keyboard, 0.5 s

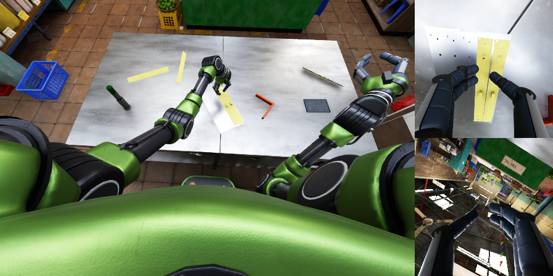R 544 347 408, 24 2 97, -80 56 19, 19, tips 0 -19 146, 12 17 147, -12 17 147. L 87 737 599, 1 100 0, 91 -1 41, 19, tips 0 19 146, 12 -18 147, -12 -17 147. Base. Camera 1559, 0 93 36, 100 0 0

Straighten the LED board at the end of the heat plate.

R> x1 L> d28 f1 w11
